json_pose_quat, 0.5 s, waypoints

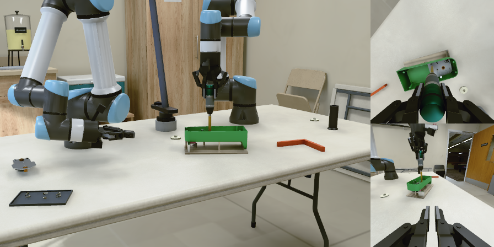R 399 -366 109, 23 96 -15, 97 -23 0, 10. L 405 -27 229, 2 -1 -100, -71 -71 0, 33. Camera 1699 -909 452, -84 50 -21, 51 86 0
{"right": {"position": [0.399, -0.366, 0.109], "rotation": [0.404, -0.594, -0.471, -0.512], "gripper": 0.010}, "left": {"position": [0.405, -0.027, 0.229], "rotation": [0.003, 0.924, -0.383, 0.010], "gripper": 0.033}}

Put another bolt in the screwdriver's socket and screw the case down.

{"left": {"position": [0.404, -0.027, 0.225], "rotation": [0.004, 0.924, -0.383, 0.010], "gripper": 0.023}}
